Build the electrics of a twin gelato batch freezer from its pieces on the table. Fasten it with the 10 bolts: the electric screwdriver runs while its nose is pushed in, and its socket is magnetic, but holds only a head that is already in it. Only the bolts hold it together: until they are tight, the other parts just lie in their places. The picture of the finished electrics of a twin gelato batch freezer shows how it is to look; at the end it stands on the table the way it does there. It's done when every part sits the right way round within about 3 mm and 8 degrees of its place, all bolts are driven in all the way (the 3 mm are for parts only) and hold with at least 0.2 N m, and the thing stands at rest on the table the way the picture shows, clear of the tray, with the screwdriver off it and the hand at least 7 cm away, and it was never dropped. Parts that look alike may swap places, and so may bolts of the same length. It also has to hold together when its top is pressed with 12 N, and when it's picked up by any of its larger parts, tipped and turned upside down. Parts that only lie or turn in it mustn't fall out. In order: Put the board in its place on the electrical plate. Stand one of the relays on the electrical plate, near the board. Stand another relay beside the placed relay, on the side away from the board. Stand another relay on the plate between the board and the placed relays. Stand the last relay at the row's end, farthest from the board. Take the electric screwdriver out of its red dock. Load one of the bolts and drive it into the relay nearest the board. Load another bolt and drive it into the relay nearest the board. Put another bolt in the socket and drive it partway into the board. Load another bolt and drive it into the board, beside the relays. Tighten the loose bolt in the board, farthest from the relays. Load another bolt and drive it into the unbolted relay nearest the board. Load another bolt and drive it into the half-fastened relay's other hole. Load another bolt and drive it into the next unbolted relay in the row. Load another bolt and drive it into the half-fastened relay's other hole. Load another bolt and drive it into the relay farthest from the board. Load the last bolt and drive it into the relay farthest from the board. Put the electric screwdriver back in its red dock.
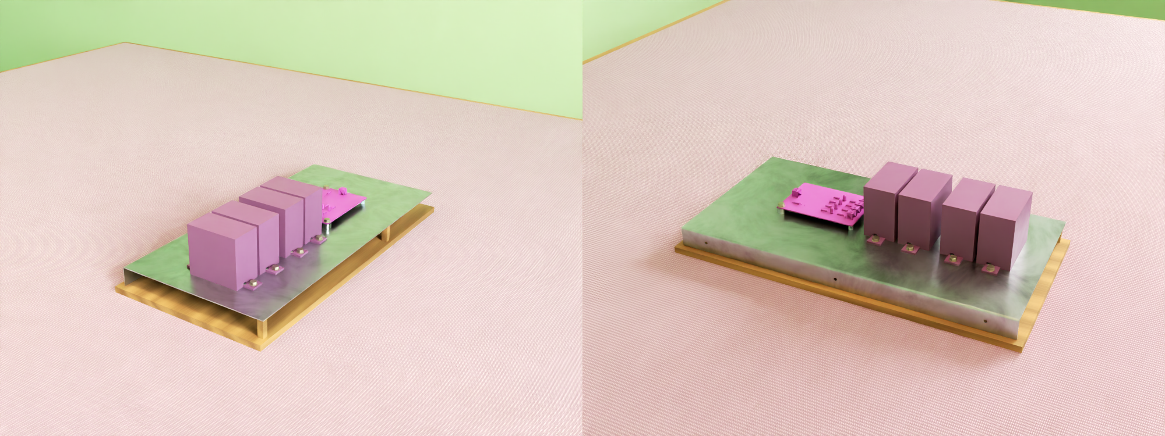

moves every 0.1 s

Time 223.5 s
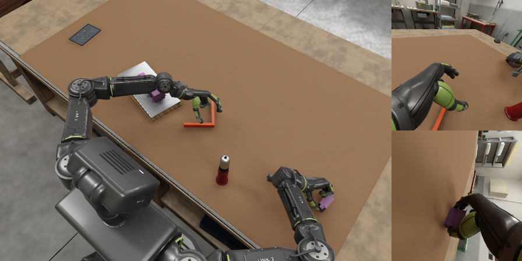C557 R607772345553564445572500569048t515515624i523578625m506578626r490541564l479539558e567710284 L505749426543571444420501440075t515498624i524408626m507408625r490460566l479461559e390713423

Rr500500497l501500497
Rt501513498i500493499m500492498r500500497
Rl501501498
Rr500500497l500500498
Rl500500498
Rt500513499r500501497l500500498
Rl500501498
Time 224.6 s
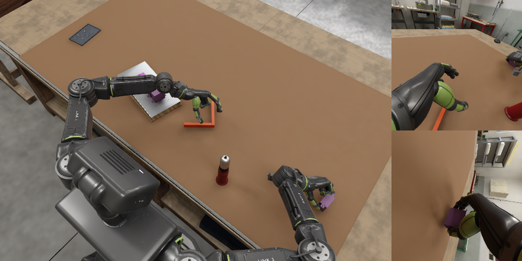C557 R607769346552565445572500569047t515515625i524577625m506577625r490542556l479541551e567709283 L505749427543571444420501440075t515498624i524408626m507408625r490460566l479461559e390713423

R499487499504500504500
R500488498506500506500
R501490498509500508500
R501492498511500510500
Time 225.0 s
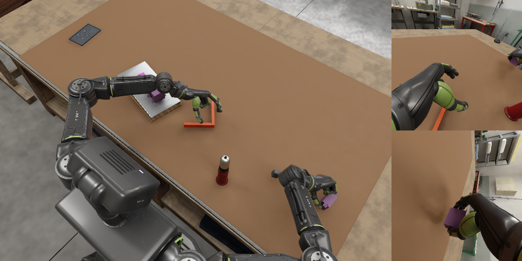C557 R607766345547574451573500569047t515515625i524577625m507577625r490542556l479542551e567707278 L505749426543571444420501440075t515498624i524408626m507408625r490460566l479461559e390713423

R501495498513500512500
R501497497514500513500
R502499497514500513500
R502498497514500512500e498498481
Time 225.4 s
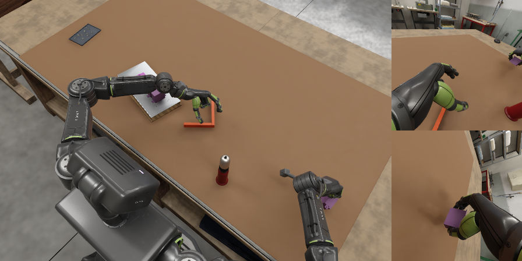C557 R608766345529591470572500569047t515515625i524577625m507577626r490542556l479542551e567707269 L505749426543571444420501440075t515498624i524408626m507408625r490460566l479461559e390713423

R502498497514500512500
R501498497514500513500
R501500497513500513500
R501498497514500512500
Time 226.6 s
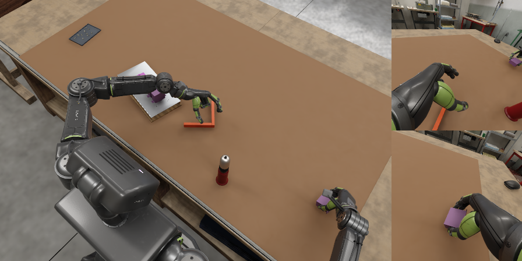C557 R608766344475593527573500568047t515515625i524577625m507577626r490542556l479542551e563711251 L505749426543571444420501440075t515498624i524408626m507408625r490460566l479461559e390712423

R500502498513500512500
R500503498512500511500
R500504498510500509500
R500505499508500507500
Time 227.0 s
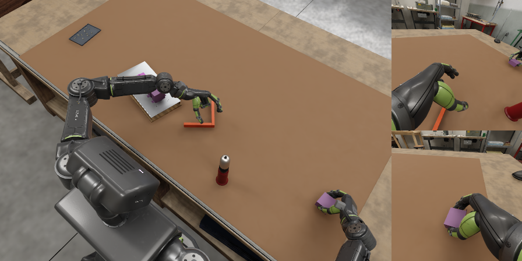C557 R608768344461582542573500568047t515515625i524577625m507577626r490542556l479542551e562715250 L505749426543571444420501440075t515498624i524408626m507408625r490460566l479461559e390712423

R499505499506500505500
R499505500503500503500
R499504500
R498502500
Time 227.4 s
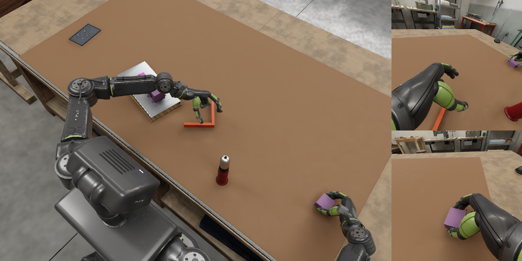C557 R609770344457577546573500568047t515515625i524577625m507577626r490542556l479542551e562717251 L505749426543571444420501440075t515498624i524408626m507408625r490460566l479461559e390712423

hold
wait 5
R499499500
hold
R499500500
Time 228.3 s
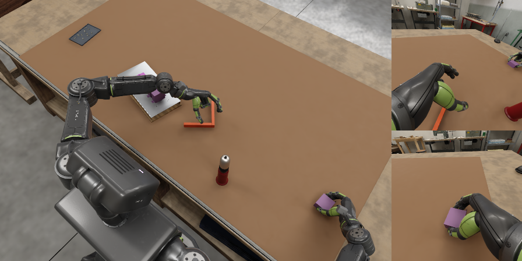C557 R608771344457577546573500568047t515515625i524577625m507577626r490542556l479542551e562718251 L505749426543571444420501440075t515498624i524408626m507408625r490460566l479461559e390712423

R499501500
R499501500
R499501499
R499502499
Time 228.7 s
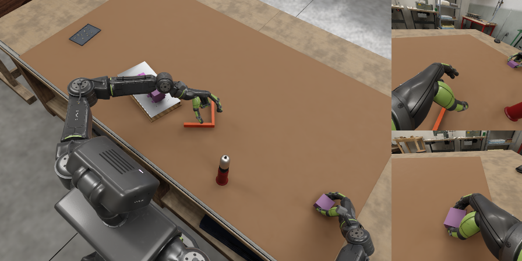C557 R608772344457577546573500568047t515515624i524577625m507577626r490542556l479542551e562718251 L505749426543571444420501440075t515498624i524408626m507408625r490460566l479461559e390712423

R499498500
R499498500
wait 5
R499499499t500508499i499496500m500496499
Rt500501500i500499500m500499500
Rt500498500i500502500m500502500
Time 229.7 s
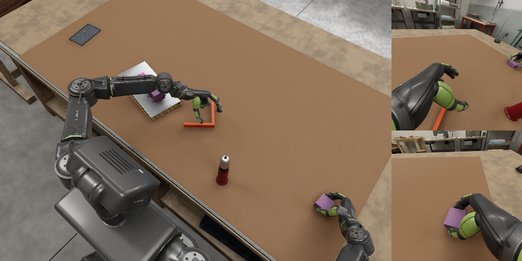C557 R608772344457577546573500568049t515514625i524578625m507578626r490542556l479542551e562718251 L505749426543571444420501440075t515498624i524408626m507408625r490460566l479461559e390712423

Rt500496500i500504500m500504500
Rt500493500i500508500m500508500r500499501l500499501
Rt500488500i500512500m500513500r500499504l500499504
Rt500491500m500510500l500499503
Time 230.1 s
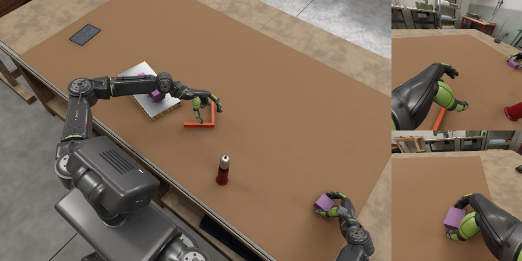C557 R608772344457578546573500568069t515505625i524589625m507589626r490541559l478540554e562718251 L505749426543571444420501440075t515498624i524408626m507408625r490460566l479461559e390712423

Rr500499507l500499506
hold
Rr500499504
Rl501499502
Rr500500501
hold
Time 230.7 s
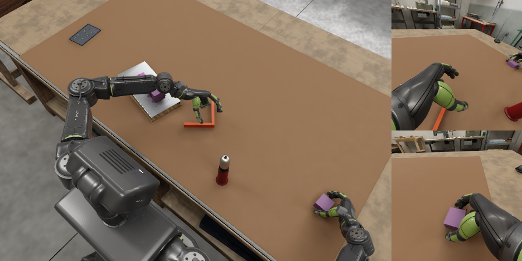C557 R608772344457578546573500568075t515502625i524591625m507592626r490540566l479539560e562718251 L505749426543571444420501440075t515498624i524408626m507408625r490460566l479461559e390712423

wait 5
R498498500
R498496500
R499493500500500499500
R498490501498500497500
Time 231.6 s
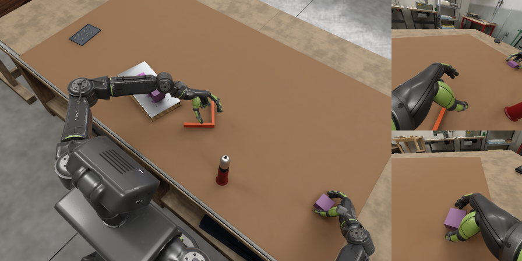C557 R608771344457578546573500568075t515502625i524591625m507592626r490540566l479539560e562718251 L505749426543571444420501440075t515498624i524408626m507408625r490460566l479461559e390712423

R497489501495500495500
R497490502491500492500
R496492502489500490500
R496493503487500488500
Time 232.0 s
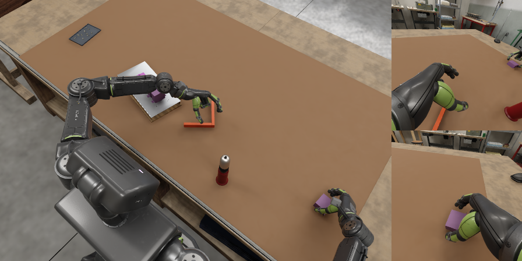C557 R608768344464585538573500568075t515502625i524591625m507592626r490540566l479539560e562714250 L505749426543571444420501440075t515498624i524408626m507408625r490460566l479461559e390712423

R496494503486500487500
R496493504486500487500
R496494504486500487500
R496495504486499487500
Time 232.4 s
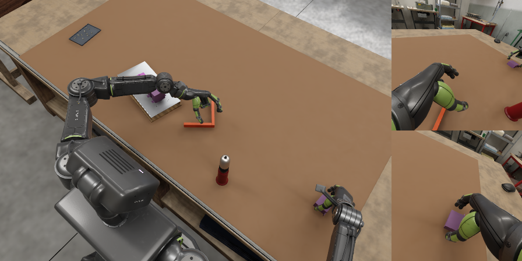C557 R607766345484597517573500568075t515502625i524591625m507592626r490540566l479539560e563711252 L505749426543571444420501440075t515498624i524408626m507408625r490460566l479461559e390712423

R496495505486499486500
R496495504486500486500
R496495504487500487500
R495496503486500487500e504494516
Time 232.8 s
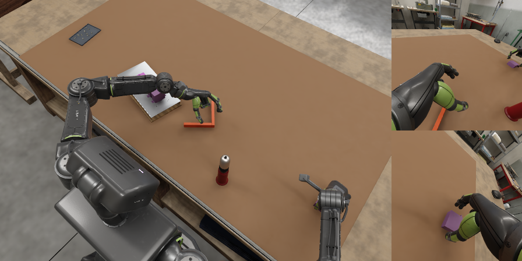C557 R606765346503600497573499569075t515502625i524591625m507592626r490540566l479539560e565709257 L505749426543571444420501440075t515498624i524408626m507408625r490460566l479461559e390712423

R495496504486500487500
R495496504486500487500
R495497504486500487500
R495496503486500487500
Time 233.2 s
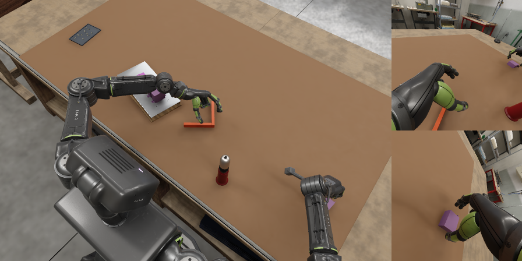C557 R605764347523595477573499569075t515502625i524591625m507592626r490540566l479539560e566707266 L505749426543571444420501440075t515498624i524408626m507408625r490460566l479461559e390712423

R495497503486500487500
R495497503486500487500e502496524
R496497503486499487500
R497497503487499488500
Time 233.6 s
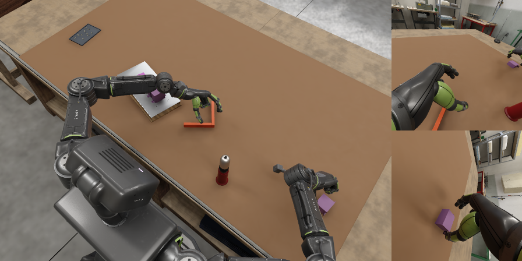C557 R605762348538584461572499569075t515502625i524591625m507592626r490540566l479539560e567706275 L505748426543571444420501440075t515498624i524408626m507408625r490460566l479461559e390711423

R497499502489500490500
R497499501492501493500
R498499501495500496500
R499499500498500498500
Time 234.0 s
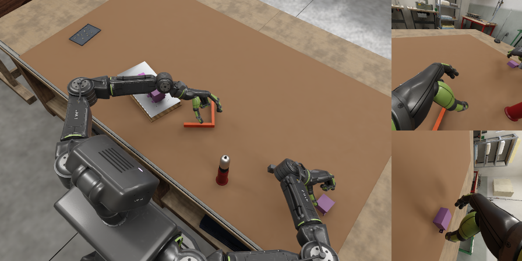C557 R604762348548572450572500569075t515502625i524591625m507592626r490540566l479539560e567707281 L505749427543571444420501440075t515498624i524408626m507408625r490460566l479461559e390711423

hold
hold
hold
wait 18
R500502499
